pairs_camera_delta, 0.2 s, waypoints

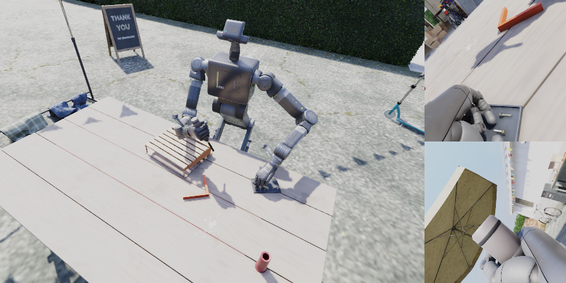R -5 -88 1067, 88 -40 -26, -1 53 -85, 0, tips 36 64 103, 20 35 72, 6 34 73, -9 29 69, -21 28 68. L 257 231 1209, -9 78 62, 75 -36 55, 7, tips 17 -31 107, 18 -63 107, 6 -44 74, -10 -40 66, -21 -39 59. Base. Camera 948, 5 -76 -65

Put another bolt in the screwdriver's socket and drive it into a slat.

R: position x=+0 y=-1 z=+0 rotation rx=+0.0 ry=-0.2 rz=+0.2 thumb thumb_x=-3 thumb_y=+10 thumb_z=-6 index index_x=+2 index_y=+10 index_z=-17 middle middle_x=+0 middle_y=+7 middle_z=-20 ring ring_x=-1 ring_y=+14 ring_z=-18 little little_x=-1 little_y=+12 little_z=-19 | L: position x=+0 y=+2 z=+2 grip=-1 thumb thumb_x=+0 thumb_y=+0 thumb_z=+0 index index_x=+0 index_y=+0 index_z=+0 middle middle_x=+0 middle_y=+0 middle_z=-1 ring ring_x=+0 ring_y=-1 ring_z=+0 little little_x=+0 little_y=+0 little_z=+0 | base forward=+0 left=+0 turn_left=+0.0
